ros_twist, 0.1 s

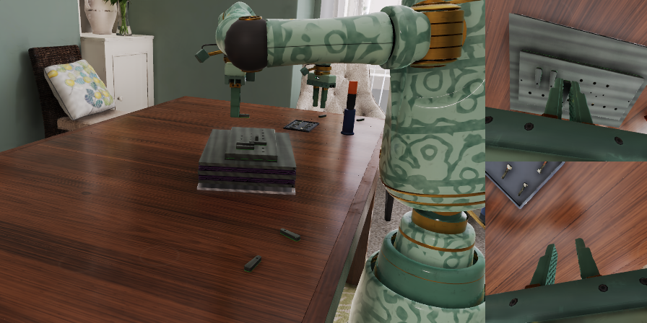R 453 -643 61, 0 1 -100, 88 -48 0, 28. L 505 115 163, 0 1 -100, 32 -95 -1, 11. Base. Camera 98 1118 391, 34 -89 -31, -93 -37 4

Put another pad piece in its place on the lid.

right_twist: {linear: {x: 0.000, y: 0.000, z: 0.000}, angular: {x: 0.00, y: 0.00, z: 0.00}}
right_gripper: {position: 0.028}
left_twist: {linear: {x: 0.000, y: 0.000, z: 0.000}, angular: {x: 0.00, y: 0.00, z: 0.00}}
left_gripper: {position: 0.000}
cmd_vel: {linear: {x: 0.000, y: -0.136}, angular: {z: 0.00}}
